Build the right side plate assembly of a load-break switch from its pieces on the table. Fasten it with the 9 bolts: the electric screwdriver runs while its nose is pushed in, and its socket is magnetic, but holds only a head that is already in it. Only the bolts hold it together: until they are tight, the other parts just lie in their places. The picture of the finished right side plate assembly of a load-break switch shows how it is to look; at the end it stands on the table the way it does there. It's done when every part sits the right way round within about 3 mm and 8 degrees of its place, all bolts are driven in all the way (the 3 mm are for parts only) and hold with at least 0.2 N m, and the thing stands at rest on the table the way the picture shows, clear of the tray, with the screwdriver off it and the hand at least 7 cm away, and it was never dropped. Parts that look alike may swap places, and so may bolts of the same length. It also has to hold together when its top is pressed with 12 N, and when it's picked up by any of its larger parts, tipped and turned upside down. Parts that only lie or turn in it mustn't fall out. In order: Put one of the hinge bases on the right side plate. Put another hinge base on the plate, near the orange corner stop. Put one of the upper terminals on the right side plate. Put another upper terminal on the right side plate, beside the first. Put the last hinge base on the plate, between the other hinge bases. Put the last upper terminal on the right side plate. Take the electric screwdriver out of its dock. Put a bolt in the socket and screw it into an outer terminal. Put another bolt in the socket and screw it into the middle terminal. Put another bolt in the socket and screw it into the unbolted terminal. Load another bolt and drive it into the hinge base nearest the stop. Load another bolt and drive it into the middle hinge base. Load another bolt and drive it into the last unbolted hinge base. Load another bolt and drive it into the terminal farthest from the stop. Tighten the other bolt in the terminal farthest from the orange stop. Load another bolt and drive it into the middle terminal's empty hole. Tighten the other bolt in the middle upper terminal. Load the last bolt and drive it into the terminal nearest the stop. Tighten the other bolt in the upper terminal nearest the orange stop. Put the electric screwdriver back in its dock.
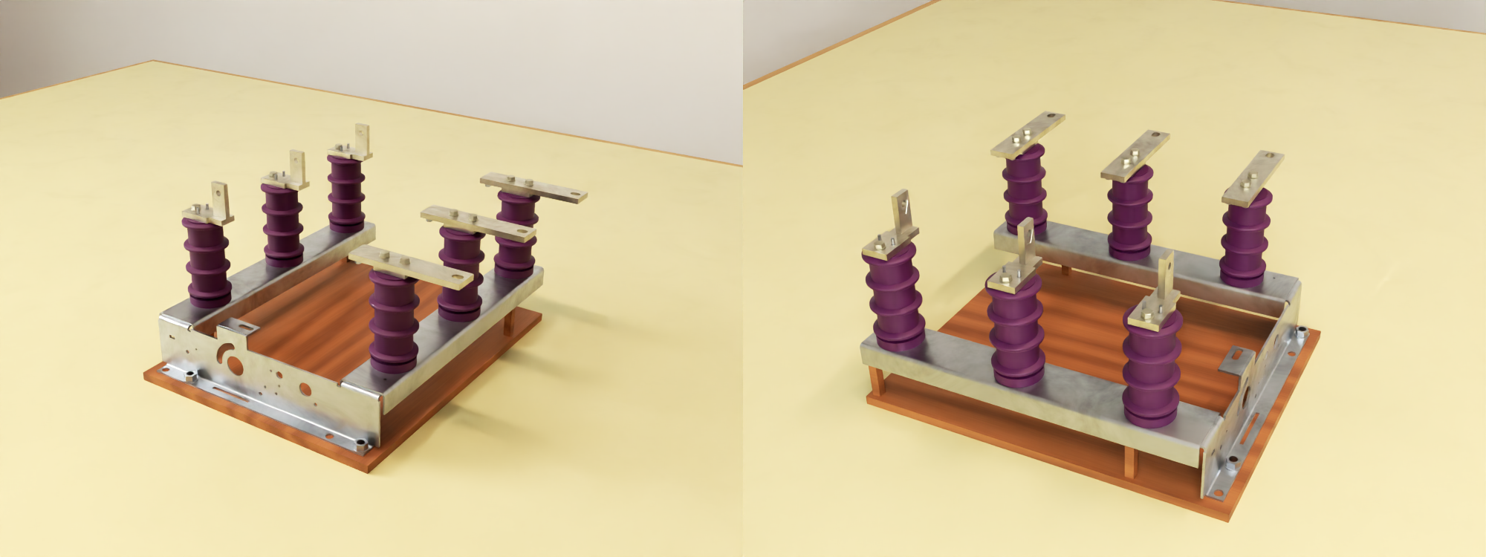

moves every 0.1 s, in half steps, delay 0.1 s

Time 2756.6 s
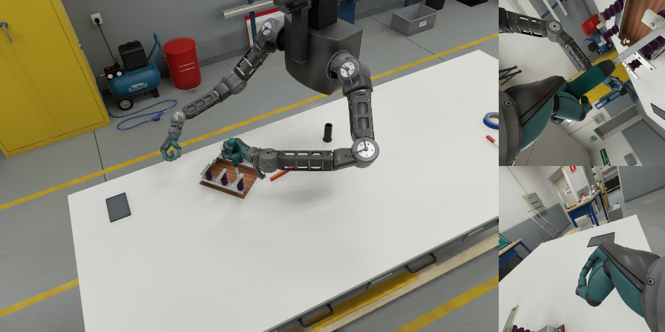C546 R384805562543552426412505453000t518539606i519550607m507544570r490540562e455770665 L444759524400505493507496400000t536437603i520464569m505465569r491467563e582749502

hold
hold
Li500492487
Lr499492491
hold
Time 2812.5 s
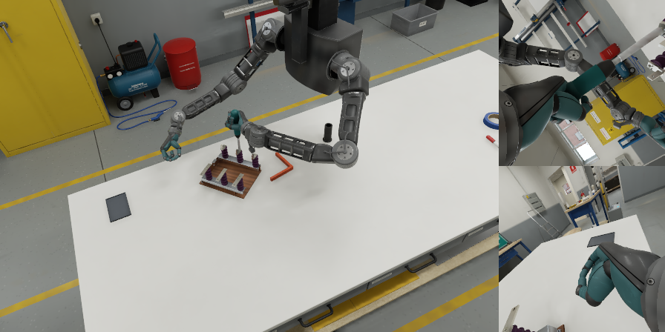C546 R384805562543552426412505453000t518539606i519550607m507544570r490540562e455770665 L445760577404503527473496404000t536437603i519464569m505465569r491467563e567756507

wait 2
Li501492487
L498500500m500489491
L498504499r499492491
L498508499
L500512498
L500512498
L500508500i502492488
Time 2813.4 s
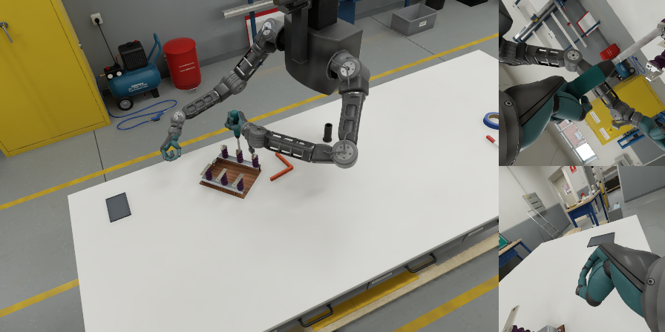C546 R384805562543552426412505453000t518539606i519550607m507544570r490540562e455770665 L445761577404504527473496404000t535437603i519464569m505465569r490468562e567756508

L500508502
hold
L500508502
L499508502
L499508502i501492488
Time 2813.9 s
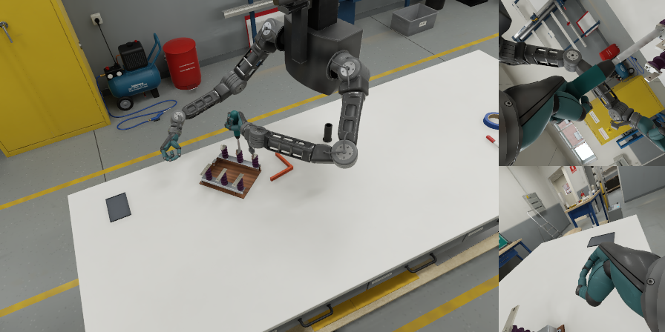C546 R384805562543552426412505453000t518539606i519550607m507544570r490540562e455770665 L445762577404504527473496404000t536437603i520464569m505465568r490468562e567756507

L499508502r500491491
L499508502
L498508500
Lm501489491
L500508500
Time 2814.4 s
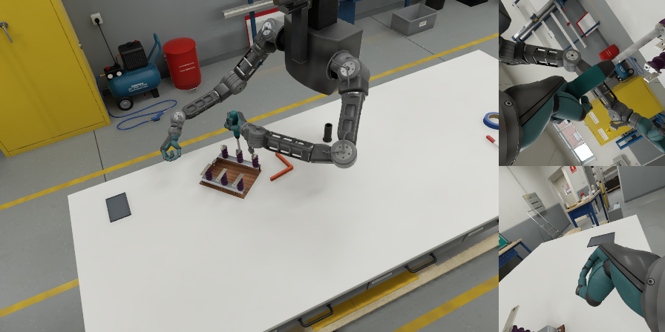C546 R384805562543552426412505453000t518539606i519550607m507544570r490540562e455770665 L444762577404505527473496404000t536437603i520464569m505465569r491468562e566755507

L502510500
hold
L502508501
Lm500489491
L502510501
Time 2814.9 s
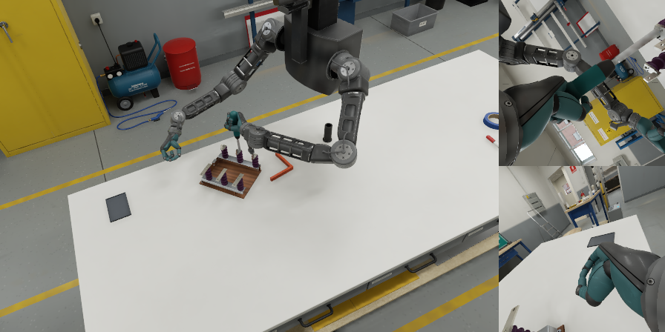C546 R384805562543552426412505453000t518539606i519550607m507544570r490540562e455770665 L444762577404505527473496404000t536437603i520464569m506465569r491468562e566756508

L501510504r499491492
Lm499489491
hold
L500508500
hold
